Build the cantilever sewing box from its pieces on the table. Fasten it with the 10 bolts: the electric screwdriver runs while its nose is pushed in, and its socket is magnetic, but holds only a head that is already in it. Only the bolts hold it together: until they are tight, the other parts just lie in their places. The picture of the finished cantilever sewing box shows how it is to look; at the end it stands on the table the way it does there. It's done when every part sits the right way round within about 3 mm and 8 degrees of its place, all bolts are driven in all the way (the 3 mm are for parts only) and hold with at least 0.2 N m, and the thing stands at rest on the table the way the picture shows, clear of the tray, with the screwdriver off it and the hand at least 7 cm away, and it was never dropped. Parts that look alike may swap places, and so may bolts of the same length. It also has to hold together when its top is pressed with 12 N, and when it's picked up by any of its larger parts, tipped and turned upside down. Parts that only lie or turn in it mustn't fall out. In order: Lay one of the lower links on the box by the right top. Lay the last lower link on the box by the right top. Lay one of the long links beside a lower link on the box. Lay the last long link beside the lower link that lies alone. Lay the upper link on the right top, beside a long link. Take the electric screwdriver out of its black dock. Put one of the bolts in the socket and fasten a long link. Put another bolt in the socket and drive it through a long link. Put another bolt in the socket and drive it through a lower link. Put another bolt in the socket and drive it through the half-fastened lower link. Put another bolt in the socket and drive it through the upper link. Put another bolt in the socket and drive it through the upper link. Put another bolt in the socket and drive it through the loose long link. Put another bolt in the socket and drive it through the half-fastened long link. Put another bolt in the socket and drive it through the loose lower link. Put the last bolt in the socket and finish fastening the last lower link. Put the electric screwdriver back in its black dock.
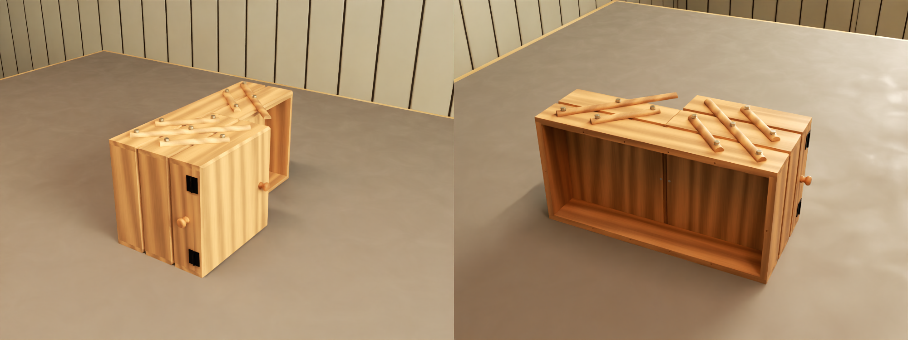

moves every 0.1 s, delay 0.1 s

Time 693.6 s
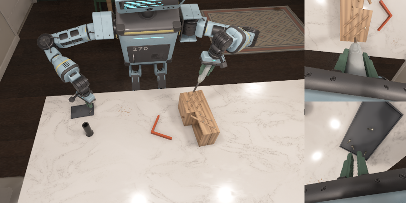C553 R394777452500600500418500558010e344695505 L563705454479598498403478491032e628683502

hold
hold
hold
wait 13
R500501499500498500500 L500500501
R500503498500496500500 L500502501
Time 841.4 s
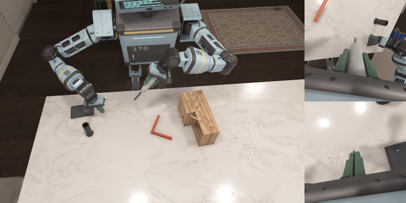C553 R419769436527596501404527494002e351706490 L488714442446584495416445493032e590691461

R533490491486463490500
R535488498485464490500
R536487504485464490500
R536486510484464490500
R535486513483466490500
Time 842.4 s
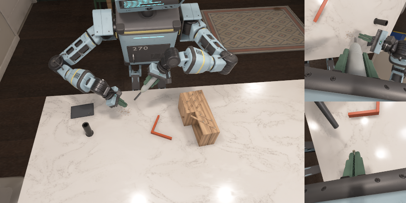C553 R456756439557582504494509401002e361715480 L488714442446584495417445493032e590691461

R515491503495492497500
R509494501
R505496501
R502498500500500500500
R501500500
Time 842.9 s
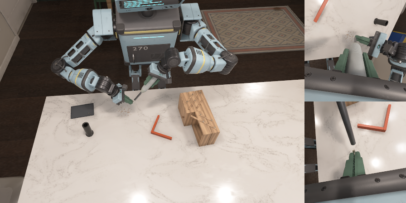C553 R463752441560580505508500400002e364716477 L488714442446584495417445493032e590691461

hold
hold
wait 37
R500499499
R500497498
R502496497
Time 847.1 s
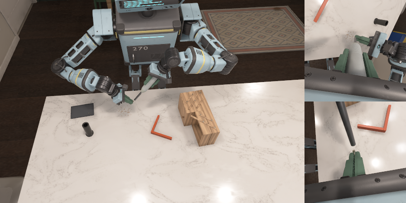C553 R464752441560580505508500400002e364716476 L488714442446584495417445493032e590691461

R503496497
R504495498
R503494499
R503494501
R503496501
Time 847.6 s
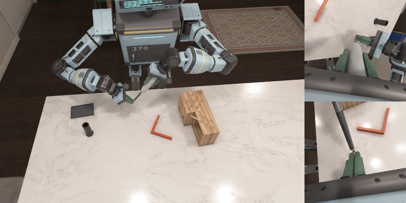C553 R465749440560580505508500400002e365716475 L488714442446584495417445493032e590691461

R502497501
R501498500
R500498500
R500499500500500499500
R500499500500500497500
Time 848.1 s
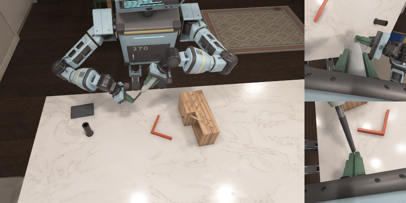C553 R466748440560580505508500400002e366716474 L488714442445584495417445493032e590691461

R501499500500500494500
R501498500501500490500
R502497500501500488500
R503497501500500491500
R505495501500500496500
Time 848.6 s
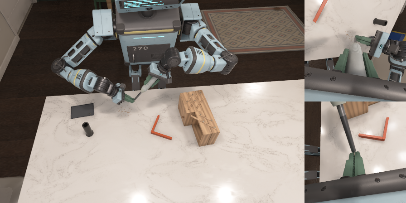C553 R466747440571570506508500400002e363717478 L488714442445583495417445493032e590691461

hold
R503497500500500499500
R502498500
R500500500
R499501500
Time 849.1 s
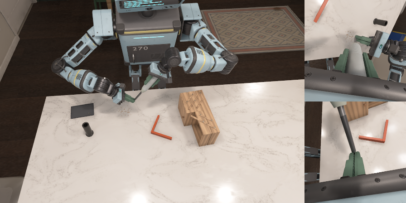C553 R467747440572569506508500400002e363718479 L489713442445584495417445493032e590691461

R498501501
hold
R499500500
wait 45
R500500500500500500515
R500500500500500500507
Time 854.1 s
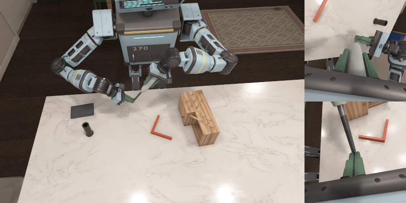C553 R467748440573569506508500400002e363718479 L488714442445583495417445493032e590691461

L499498500500500501500
R499501500 L499497500
R497503500 L502496501
R494505499501501500500 L507493501500500499500
R491508500502503502500 L512491500
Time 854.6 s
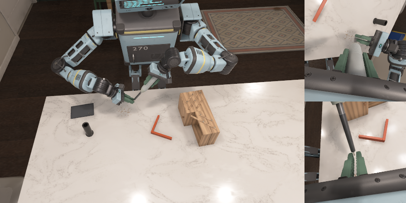C553 R466748440573569506508500400007e362718480 L489713443445583495417445493032e590691461

R484512502506507505500 L521492498499499497500
R477515504510511508506 L530494497498499495500
R467517504513516511500 L538493498498499494500
R459517504516521514500 L544493499498499493500
R454516504517526516500 L548492497498499492500e527487520
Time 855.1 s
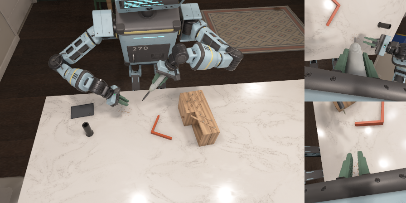C553 R455755441565576504490514401013e357714485 L502710442451587492413451493032e599688466

R451516504518529517500 L551492496498499491500
R451517505516530517500 L552494495498499490500
R451517506514531517505 L552495495498499490500
R451516506513532517500 L552494495498499491500
R450514505511533517500 L552492496497499491500
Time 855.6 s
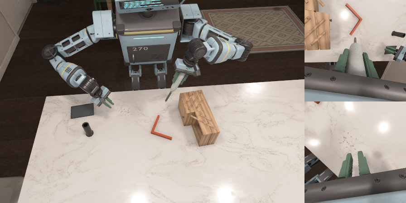C553 R429764444541591501436529429019e349705494 L529707440466593488406466493032e612683478

R450514505509533517500 L550491496497499491500e518491524
R451515506507533516500 L548492496498499491500
R455515505504531515500 L543494497499498492500
R461513504503527514504 L536498498499499493500
R470512504502521511500 L526501499499499495500
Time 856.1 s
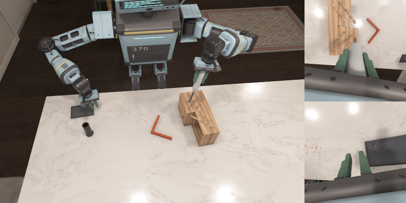C553 R402772446512599499402512485018e345698501 L555703438482597484402481492032e621680490

R480510503500515507500 L516503499499499497500
R488507502500508504497 L508504499499500498500
R495504501500503502500 L503503499
hold
L500500500
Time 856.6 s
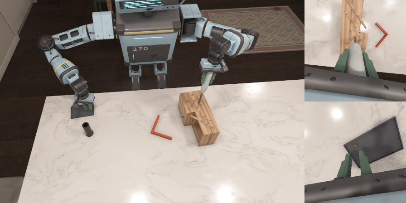C553 R392777448500600499400500509019e345697503 L564705437488598482401486491032e624681494

hold
hold
hold
hold
hold
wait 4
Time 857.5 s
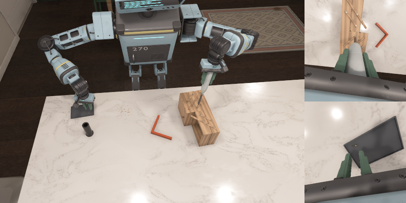C553 R393777448499600499400500509019e345697503 L564705437488598482401486491032e624681494

hold
hold
hold
hold
hold
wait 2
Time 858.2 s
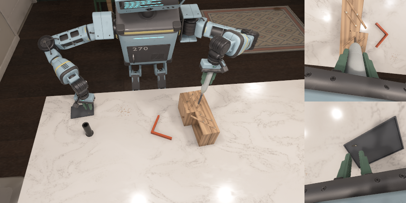C553 R393777448499600499400500509019e345697503 L564705437488598482401486491032e624681494

hold
hold
hold
hold
hold
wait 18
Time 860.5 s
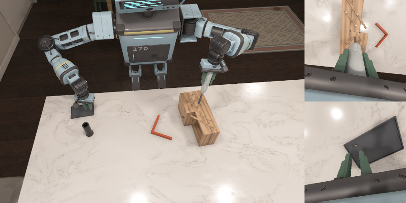C553 R393777448499600499400500509019e345697503 L564705437488598482401486491032e624681494

hold
hold
hold
hold
hold
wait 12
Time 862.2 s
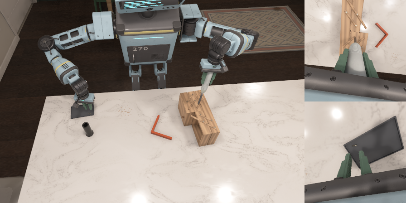C553 R393777448499600499400500509019e345697503 L564705437488598482401486491032e624681494

hold
hold
hold
hold
hold
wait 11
